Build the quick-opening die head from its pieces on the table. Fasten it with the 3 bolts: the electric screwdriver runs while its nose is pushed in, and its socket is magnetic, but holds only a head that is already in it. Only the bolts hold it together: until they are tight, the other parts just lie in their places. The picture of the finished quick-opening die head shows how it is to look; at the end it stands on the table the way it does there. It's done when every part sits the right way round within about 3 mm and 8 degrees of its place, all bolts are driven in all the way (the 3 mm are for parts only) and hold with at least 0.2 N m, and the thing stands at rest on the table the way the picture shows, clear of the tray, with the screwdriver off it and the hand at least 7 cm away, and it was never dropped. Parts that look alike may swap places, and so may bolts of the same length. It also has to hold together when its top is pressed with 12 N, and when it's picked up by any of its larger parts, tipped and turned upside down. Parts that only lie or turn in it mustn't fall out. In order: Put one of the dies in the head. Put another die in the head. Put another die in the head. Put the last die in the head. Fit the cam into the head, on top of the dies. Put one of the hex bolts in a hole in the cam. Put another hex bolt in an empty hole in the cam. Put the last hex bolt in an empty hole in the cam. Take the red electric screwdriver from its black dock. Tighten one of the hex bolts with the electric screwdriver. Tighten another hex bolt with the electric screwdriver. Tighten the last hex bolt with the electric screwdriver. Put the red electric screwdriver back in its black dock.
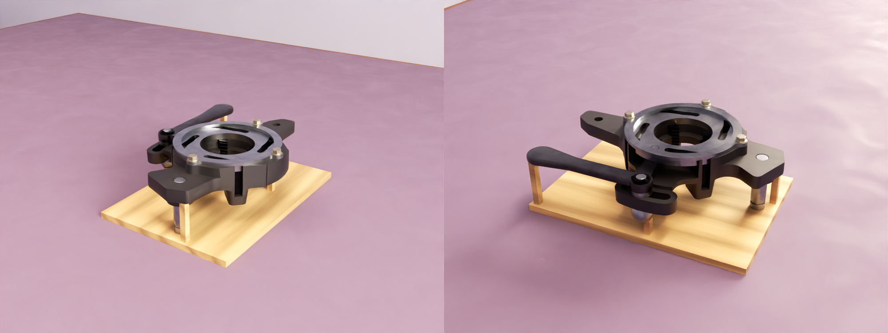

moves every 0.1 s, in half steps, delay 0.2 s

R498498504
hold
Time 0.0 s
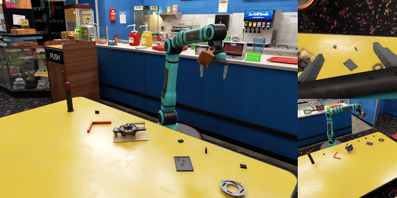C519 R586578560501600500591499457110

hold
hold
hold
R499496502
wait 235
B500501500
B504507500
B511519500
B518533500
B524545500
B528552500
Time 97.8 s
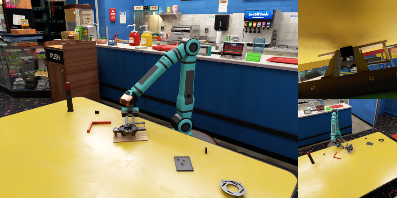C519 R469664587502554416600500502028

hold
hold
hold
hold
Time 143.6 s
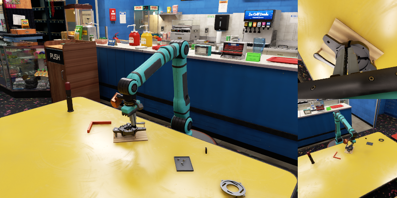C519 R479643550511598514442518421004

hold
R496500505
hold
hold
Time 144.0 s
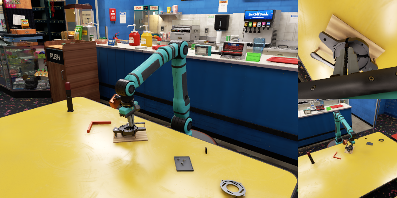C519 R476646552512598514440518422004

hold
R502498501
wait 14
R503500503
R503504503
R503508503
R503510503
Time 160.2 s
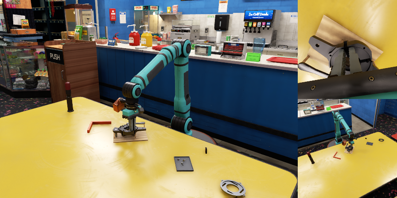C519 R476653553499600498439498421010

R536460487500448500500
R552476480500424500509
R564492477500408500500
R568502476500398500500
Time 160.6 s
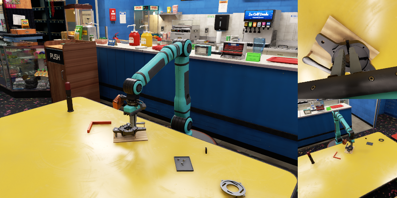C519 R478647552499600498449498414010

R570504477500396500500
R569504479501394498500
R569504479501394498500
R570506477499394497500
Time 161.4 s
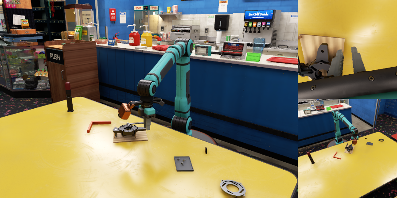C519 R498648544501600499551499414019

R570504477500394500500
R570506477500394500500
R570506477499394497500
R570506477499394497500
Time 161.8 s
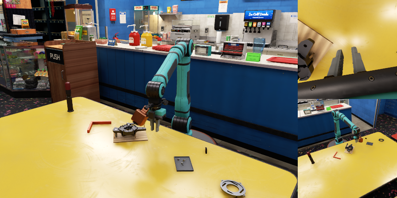C519 R509649540500600499589500455019

R570506477501394498500
R570506477500394500500
R572506478500394500500
R572504478499394497500
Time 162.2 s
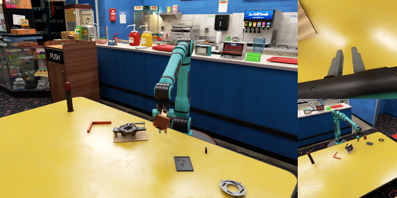C519 R520650537500600499599500510019

R570504477499394497500
R570504477501394498500
R571506475500394500500
R571504475500394500500
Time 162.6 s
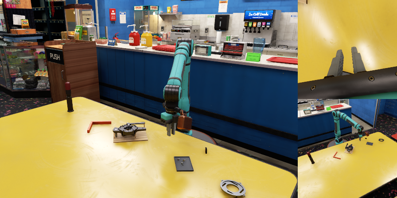C519 R531651533500600500578500562019

R571504475501394498500
R568504478501394498500
R568504478501394498500
R568506476499394497500
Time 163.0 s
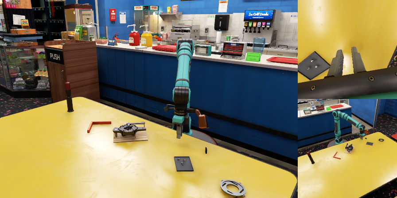C519 R541652529500600499533501595019

R570506477499394497500
R570508477501394498500
R570506477500394500500
R571506475500392500500
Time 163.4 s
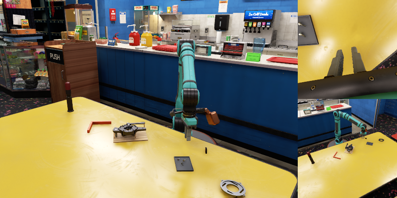C519 R552653525500600499477501597019

R571506475500392500500
R571506475500394500500
R568506476501400498500
R561506478501408498500
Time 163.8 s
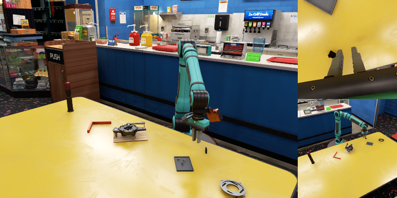C519 R563654521500600499428501569019

R547514485501430498500
R530524491500454500500
R514524497
R506516500498490499500
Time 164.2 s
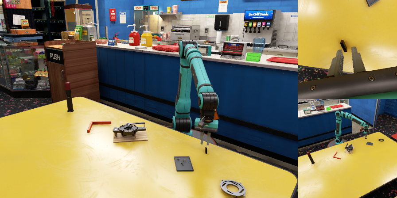C519 R572656517500600499403501525019

hold
hold
hold
hold
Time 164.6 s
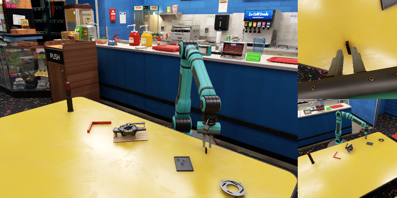C519 R574659517500600499401501515019

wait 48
R496500500
R494504500
R492508499
R493510501
hold
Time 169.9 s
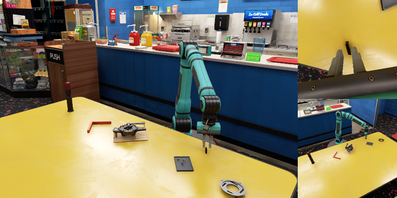C519 R574660516501600499401501515019

hold
hold
R501498503502500501480
hold
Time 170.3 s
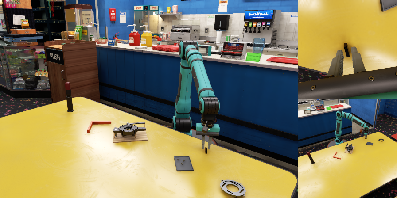C519 R573661516501600499401501515019

hold
R499498502
hold
hold
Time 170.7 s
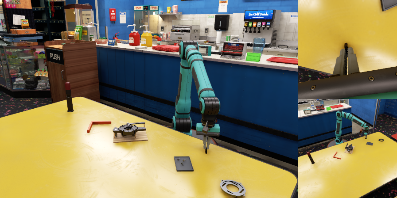C519 R574661516500600500401500515004

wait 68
R499496502
R499484502
R497466501
R494430504498504499500
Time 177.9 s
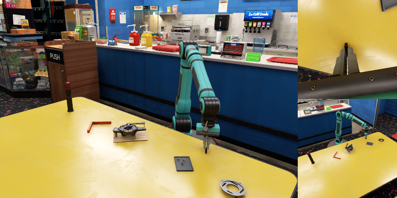C519 R573661516500600500401500515004

R489400506498508499500
R473392517499528497500
R454406527499548497500
R432438539500574496500
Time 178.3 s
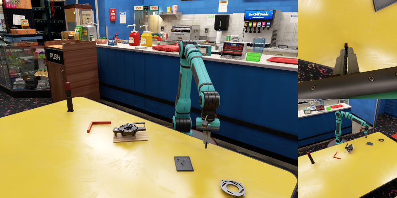C519 R573651517501600499402501518004

R415466547497592497500
R407486552497602497500
R402492554497606497500
R399496556495608496500
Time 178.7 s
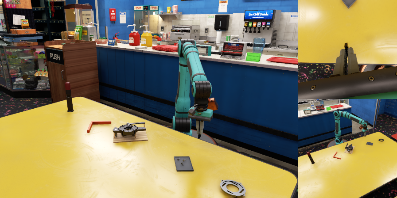C519 R563642522503600498415503553004

R400496554494608498500
R402498554494610498500
R403496555494610500500
R403498557494610500500
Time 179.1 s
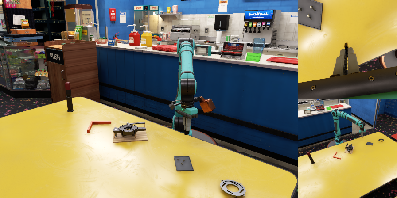C519 R548642530503600495457506590004

R401498556493608501500
R399500556495608502500
R399502556495608502500
R400500554494610504500
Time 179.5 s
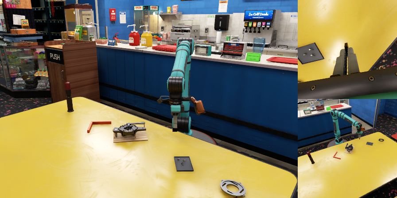C519 R533642538500600491514509599004

R400502554496610505500
R400500554495610507500
R399498556497608507500
R401496556497608507500
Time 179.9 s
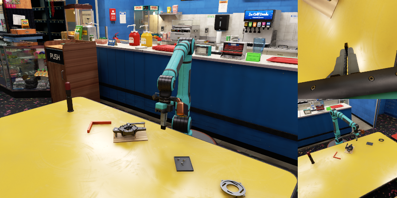C519 R517642546494599491566511574004

R401494556497608507500
R401496556499608508500
R399496556501610509500
R399496556501608507500
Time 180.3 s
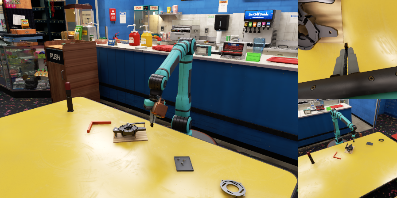C519 R502642555488599495596513526004

R400496554503608508500
R411494547503596508500
R425496540504582506500
R445502523502558505500
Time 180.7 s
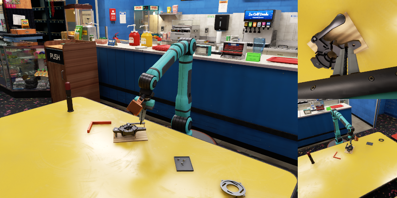C519 R487642563485599503594516469004

R461508505501536503500
R470514488
R475516477
R481512477
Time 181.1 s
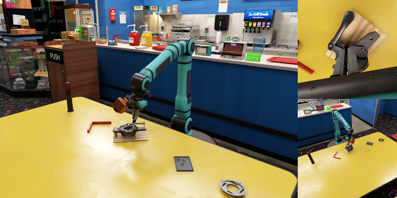C519 R478643567485598510579518442004

hold
hold
hold
hold
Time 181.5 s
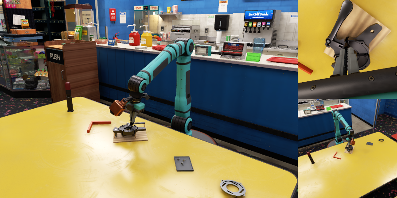C519 R475645563485598510578518440004

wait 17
R499502502
R499506502500502500500
R499510502
R499512502
R499510502
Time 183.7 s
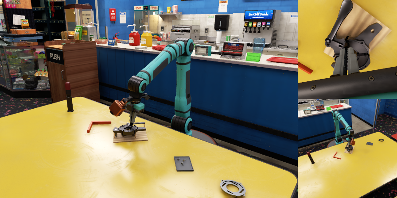C519 R475645563485598510578518440004

R499508502
hold
R502502501
R504500500
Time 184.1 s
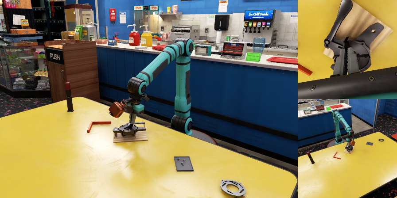C519 R474647563485598510578518440004

hold
R507500499498500499500
R504502500494500493500
R502502501489500489500
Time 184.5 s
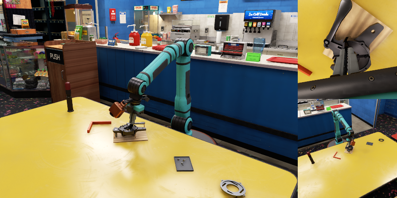C519 R475647563485598510578518440004

R498502504485500485500
R498502506480500485500
R497504507479500489500
R497504507479500493500
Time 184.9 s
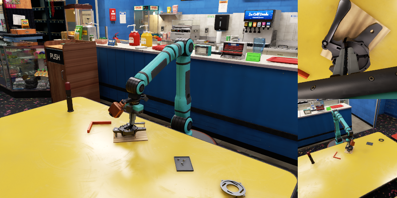C519 R475648563490599505579511439004

R498506506484500496500
R498508504492498494500
R498512504501500492500
R499514502508498492500
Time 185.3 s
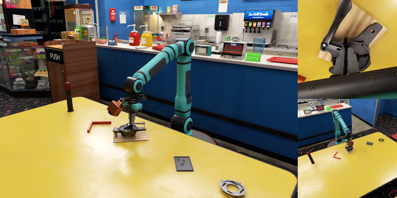C519 R474649564495600495579501438004

R499514502509500493500
R501514503
R501510503503500497500
R499508502
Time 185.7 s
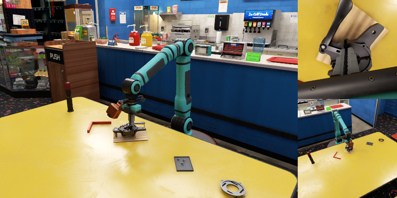C519 R474652564499600498579499439004

R499506502
hold
hold
hold
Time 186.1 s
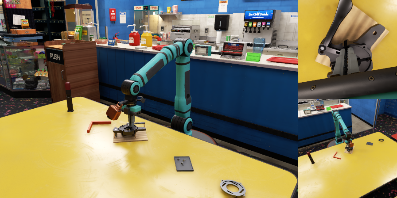C519 R474653564500600498579498439004

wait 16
R499500502502500501515
R499500502502500501506
hold
hold
hold
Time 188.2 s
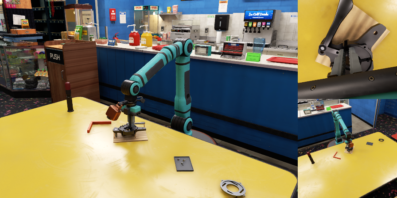C519 R474653564500600499579499439010

hold
hold
hold
hold
hold
hold
R501498503
hold
hold
R502498501
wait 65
R502490501
R502474501
R509458493
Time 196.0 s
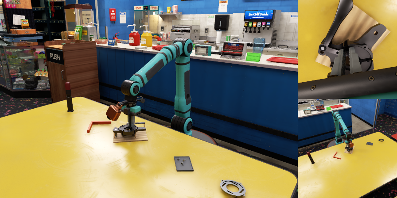C519 R474653564500600499579499439010

R524450480
R546456456
R571474434
R587488415500500500540
